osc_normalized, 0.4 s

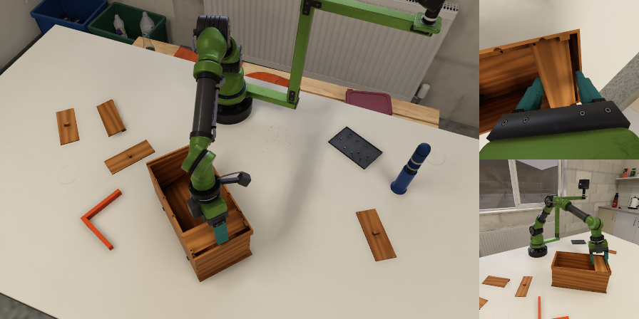R 511 177 159, 15 18 -97, 63 74 23, 64. Camera 871 370 1014, -54 -20 -82, -36 93 1

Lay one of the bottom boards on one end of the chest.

[0.036, 0.059, 0.002, 0.008, -0.002, -0.001, -0.36]
